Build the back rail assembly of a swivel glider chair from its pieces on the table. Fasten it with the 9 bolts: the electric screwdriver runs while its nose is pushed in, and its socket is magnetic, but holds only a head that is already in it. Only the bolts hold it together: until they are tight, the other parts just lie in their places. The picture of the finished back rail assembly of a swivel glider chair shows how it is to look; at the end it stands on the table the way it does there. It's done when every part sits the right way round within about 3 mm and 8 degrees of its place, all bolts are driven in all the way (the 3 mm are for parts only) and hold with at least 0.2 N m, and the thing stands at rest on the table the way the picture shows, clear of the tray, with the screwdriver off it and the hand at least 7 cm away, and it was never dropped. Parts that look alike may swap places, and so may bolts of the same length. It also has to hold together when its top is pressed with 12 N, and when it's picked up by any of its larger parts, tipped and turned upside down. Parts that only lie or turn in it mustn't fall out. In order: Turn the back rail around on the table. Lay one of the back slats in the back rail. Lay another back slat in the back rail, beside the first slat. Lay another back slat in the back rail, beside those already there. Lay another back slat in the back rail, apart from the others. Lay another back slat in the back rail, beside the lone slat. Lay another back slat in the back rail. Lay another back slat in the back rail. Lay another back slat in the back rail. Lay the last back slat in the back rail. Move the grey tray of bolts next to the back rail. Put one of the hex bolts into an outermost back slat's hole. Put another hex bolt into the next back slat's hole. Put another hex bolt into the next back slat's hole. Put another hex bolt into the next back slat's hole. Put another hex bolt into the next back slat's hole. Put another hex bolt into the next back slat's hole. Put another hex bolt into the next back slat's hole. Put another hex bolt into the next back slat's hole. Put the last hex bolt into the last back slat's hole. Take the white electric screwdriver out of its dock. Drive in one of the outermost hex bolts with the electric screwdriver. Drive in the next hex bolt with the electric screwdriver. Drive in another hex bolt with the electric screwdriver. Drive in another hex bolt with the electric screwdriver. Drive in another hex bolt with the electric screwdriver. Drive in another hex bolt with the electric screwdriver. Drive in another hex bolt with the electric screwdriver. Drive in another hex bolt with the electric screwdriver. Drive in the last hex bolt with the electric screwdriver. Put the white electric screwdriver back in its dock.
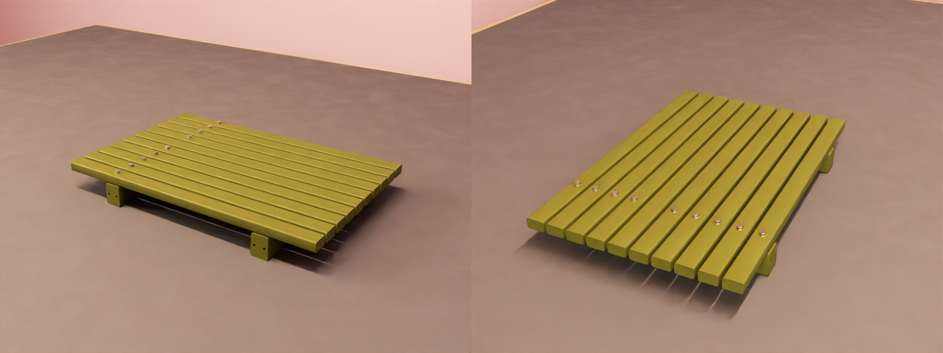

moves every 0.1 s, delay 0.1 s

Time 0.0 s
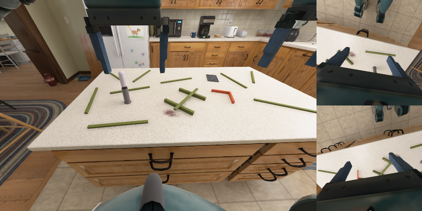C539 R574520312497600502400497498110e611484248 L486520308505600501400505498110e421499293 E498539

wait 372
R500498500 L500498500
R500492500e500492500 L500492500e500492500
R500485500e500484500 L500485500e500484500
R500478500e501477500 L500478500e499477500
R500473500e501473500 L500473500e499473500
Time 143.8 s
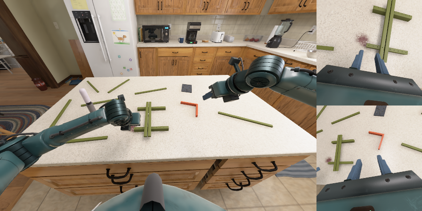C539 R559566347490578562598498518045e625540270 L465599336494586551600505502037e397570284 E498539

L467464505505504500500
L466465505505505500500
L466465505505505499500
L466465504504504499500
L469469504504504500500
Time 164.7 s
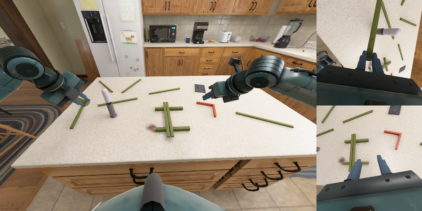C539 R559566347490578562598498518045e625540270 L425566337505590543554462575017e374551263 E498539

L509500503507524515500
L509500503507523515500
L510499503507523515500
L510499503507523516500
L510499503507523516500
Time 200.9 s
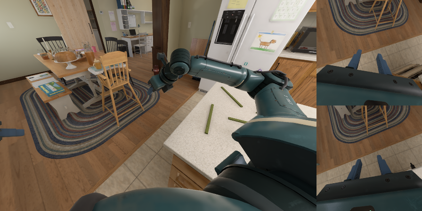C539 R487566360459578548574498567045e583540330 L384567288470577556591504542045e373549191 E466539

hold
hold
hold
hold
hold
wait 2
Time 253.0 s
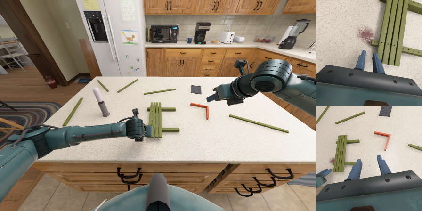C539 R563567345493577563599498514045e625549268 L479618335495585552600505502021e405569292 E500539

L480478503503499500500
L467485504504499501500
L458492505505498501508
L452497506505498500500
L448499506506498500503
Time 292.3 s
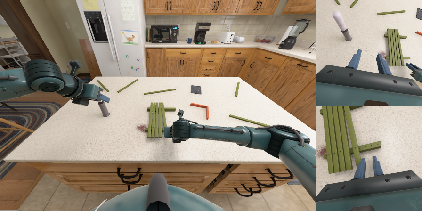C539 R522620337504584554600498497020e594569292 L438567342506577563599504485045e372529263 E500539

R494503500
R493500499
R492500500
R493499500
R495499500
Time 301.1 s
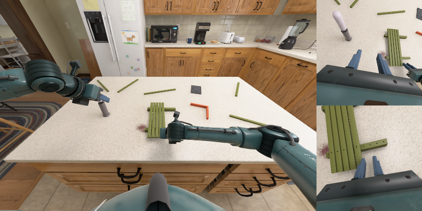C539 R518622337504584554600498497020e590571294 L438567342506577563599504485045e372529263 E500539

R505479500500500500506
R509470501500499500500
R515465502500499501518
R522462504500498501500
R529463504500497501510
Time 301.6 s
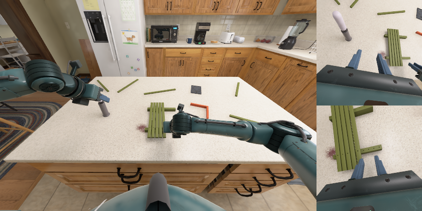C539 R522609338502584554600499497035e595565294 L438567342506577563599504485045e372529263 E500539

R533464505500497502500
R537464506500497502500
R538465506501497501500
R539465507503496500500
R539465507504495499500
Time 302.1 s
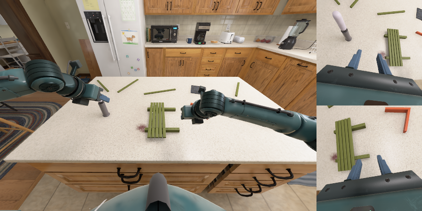C539 R540590340497584555600501503045e612553285 L438567342506577563599504485045e372529263 E500539

R539464507505495499500
R535466506505496499500
R530470505505496499500
R523476505504497499500
R517483504503498499500
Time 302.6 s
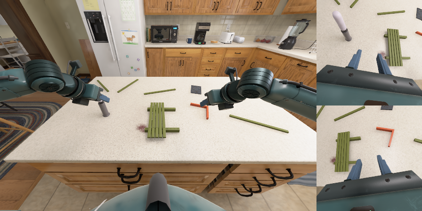C539 R559572344493579561599499512045e624544270 L438567342506577563599504485045e372529263 E500539

R510491502
hold
hold
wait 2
R500500500
B500499505
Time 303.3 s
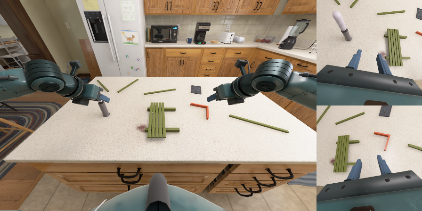C539 R564567345493577563599498514045e626543266 L438567342506577563599504485045e372529263 E500539

B499496515
B497493527
B496490539
B496488550
B496485560
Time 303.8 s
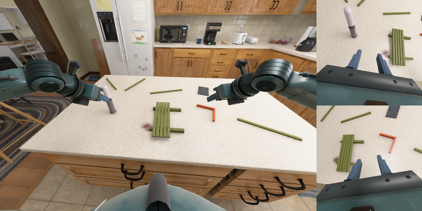C539 R564567345493577563599498514045e627543264 L438567342506577563599504485045e372529266 E500539

B495483567
B494482572
B494481576
B494480578
B494480577
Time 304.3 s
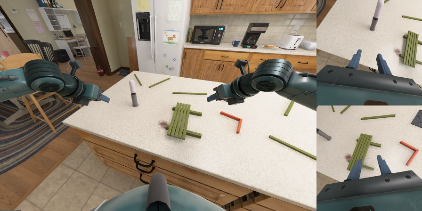C539 R564567345493577563599498514045e627543263 L438567342507577563599504485045e373529267 E500539

R500500500 B494481575
B495483569
B496485562
B496487554
B496489544
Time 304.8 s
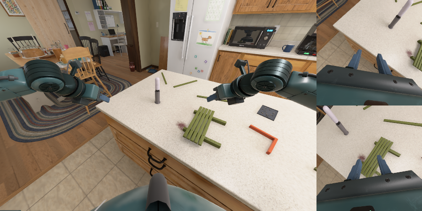C539 R564567345493577563599498514045e627543264 L438567342507577563599504485045e372529266 E500539

B497492533
B498495521
hold
hold
hold
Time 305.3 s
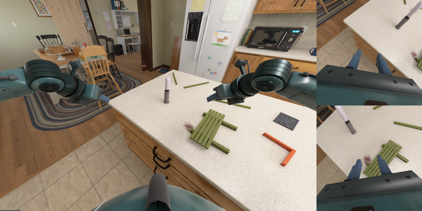C539 R564567345493577563599498514045e626543266 L438567342506577563599504485045e372529263 E500539

hold
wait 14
E494500
E472500
E439500
E405500
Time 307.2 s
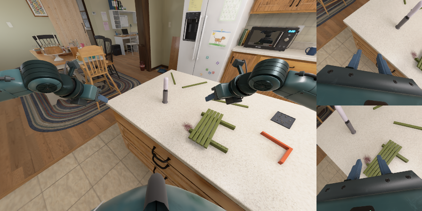C539 R560567347491577563599498517045e625543270 L435567340505577563599504488045e371529259 E498539

E381500
E372500
E379500
E403500
E438500
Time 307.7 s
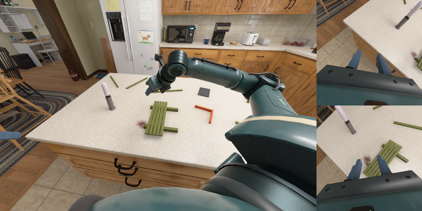C539 R484567360458577548573498568045e580543332 L383567285469577555590504544045e374529183 E465539

hold
hold
hold
hold
hold
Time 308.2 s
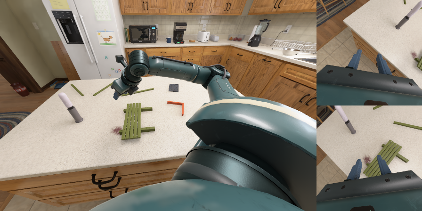C539 R456567354449577537557498582045e556543347 L373567259458577547578504562045e386529157 E452539

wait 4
R504501502500503500500
R509503504500506500500
R517507508499511500500
R525510512499516501500
R533512515499522501500
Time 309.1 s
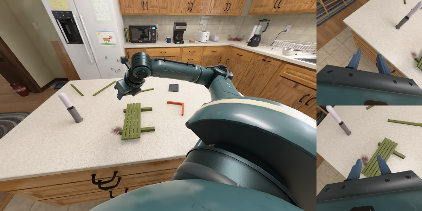C539 R461569356453577543566499575045e558543346 L373567259458577547578504562045e386529157 E452539

R539514517499526500500
R541516519499528500500
R542517519499528500500
R544516519498528500500
R545515518498528501500
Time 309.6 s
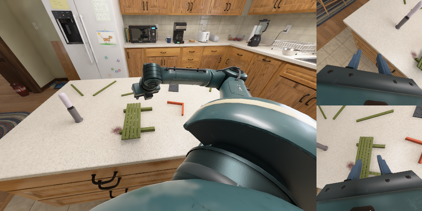C539 R483577365477578558594501535045e569543342 L373567259458577547578504562045e386529157 E452539

R544515518499528501500
R543517517499528500500
R543515517499528500500
R544514516499528500500
R543513515498528500500
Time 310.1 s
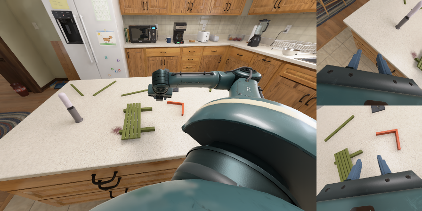C539 R510586374511579560598503479045e578541336 L373567259458577547578504562045e386529157 E452539

R542514515498528500500
R542516515499528500500
R542516514499528501500
R543516514499528501500
R543515514499528500500
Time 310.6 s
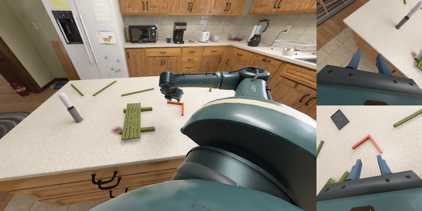C539 R530593380535581547577503437045e581540334 L373567259458577547578504562045e386529157 E452539

R543516514498528500500
R543516513498528501500
R543516513499528501500
R542516513499528500500
R541517513499527500500
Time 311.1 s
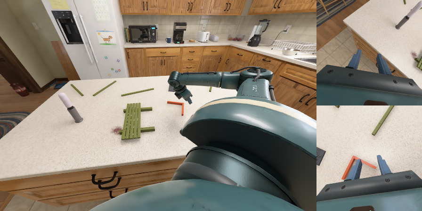C539 R552602386552583521535502406045e583540333 L373567259458577547578504562045e386529157 E452539

R540516513499527501500
R539515513499528501500
R536514512499527500500
R533513510499524500500
R529512508499521501500
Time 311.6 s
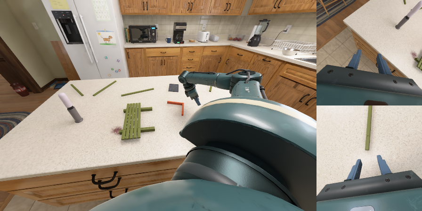C539 R572610392554583490484499401045e579543336 L373567259458577547578504562045e386529157 E452539

R521509506500516500500
R514506504500510500500e491502505
R507502502500505500500
R502500501
hold
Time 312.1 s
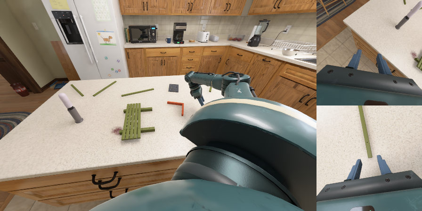C539 R580614395550584478463498407045e574547339 L373568259458577547578504562045e386529157 E452539

hold
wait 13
R501500500500500500497
R503504499
R507509498500500500494
R512516496
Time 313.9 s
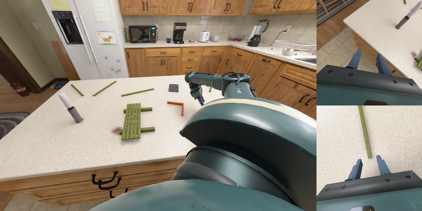C539 R581616394550584478463498407038e574547339 L373568259458577547578504562045e386529157 E452539

R516520495
R514520495
R510518496
R505515497
R503513498500499500503
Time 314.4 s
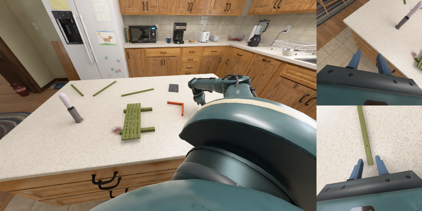C539 R587625392551583478463498407036e575548338 L373568259458577547578504562045e386529157 E452539

R502509500
R502506500500500500496
hold
R500501500
R500500500500500500477
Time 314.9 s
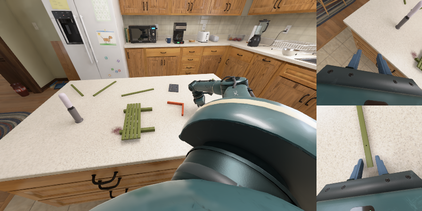C539 R588629392551583478464498407035e574550338 L373568259458577547578504563045e386529157 E452539

R499500501
hold
hold
R500500500500500500491
R500500500500500500492
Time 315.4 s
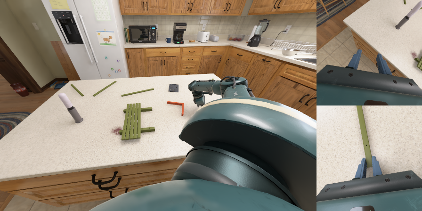C539 R588629392551583478464498407016e574550338 L373568259458577547578504563045e386529157 E452539

R500500500500500500492
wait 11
R500499500
R500496500
R500492500
R500485500
R500477501
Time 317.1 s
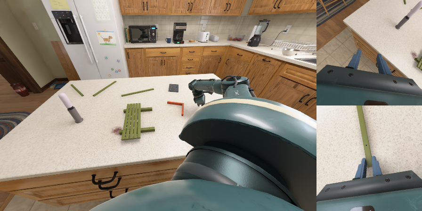C539 R588627392550584478464498407016e575549338 L373568259458577547578504562045e386529157 E452539

R501467501
R499461500500499500500
R497459498500497500500
R492461497500494499500
R483468496500489499500
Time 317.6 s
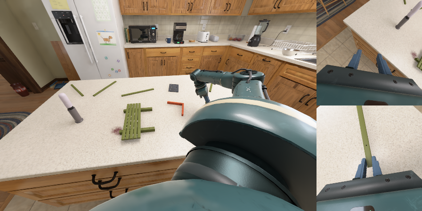C539 R587608392551584481467498406016e580542335 L373568259458577547578504563045e386529157 E452539

R475476493500483499500
R467484490501477499500
R461488488501474500500e511495490
R457490488501473500500
R456489488501473499500
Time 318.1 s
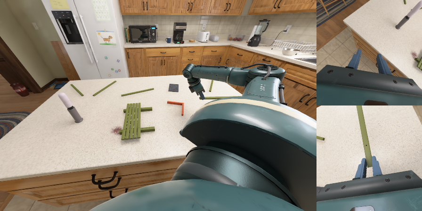C539 R571596387555583503505501400016e587536329 L373567259458577547578504563045e386528157 E452539

R456489488501472499500
R456489488500472500500
R457488488501472500500
R456488488501472499500
R454488488501472499500
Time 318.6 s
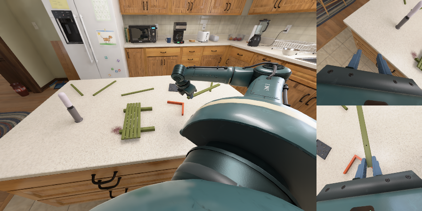C539 R549590381547582533555502416016e588535328 L373567259458577547578504563045e386529157 E452539

R453489488501473499500
R454489487501473500500
R455488486501472500500
R455488486502472500500
R454489485502472499500
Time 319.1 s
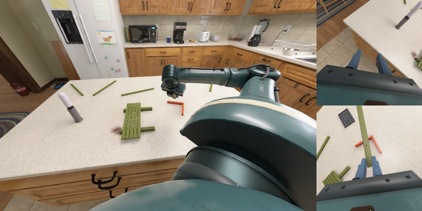C539 R525583375525581554589503455016e585537331 L373567259458577547578504563045e386529157 E452539

R455489486501472499500e488503509
R454489486501472500500
R454488485501472500500
R453488484502472499500e484504511
R453488484502472500500 Le500502500
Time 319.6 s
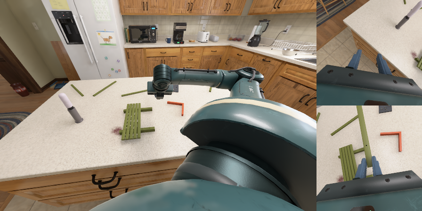C539 R500578369495579561600502506016e578541336 L373568259458578547578504562045e386529157 E452539

R454488483501472500500e482503510
R455489483501472500500 Le500503500
R454488483502472500500e480500510
R455490482502473500500
R456487483502473500500
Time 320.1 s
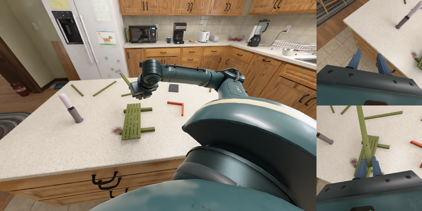C539 R474573361466578552583500555016e568545342 L373568259458577547578504563045e386530157 E452539

R462491484501476500500
R468492487501481500500
R477494491501486500500
R486496494501491501500
R494498497
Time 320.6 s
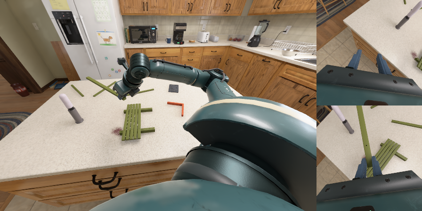C539 R456569354450578538558498582016e556546346 L373569259458577547578504563045e386530157 E452539

hold
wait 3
E508500
E531500
E564500
E598500
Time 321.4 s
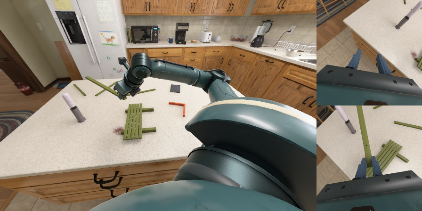C539 R460569355450577539560498580016e560547344 L374569263460577549580504560045e384530161 E455539

E621500
E629500
E620500
E594500
E558500
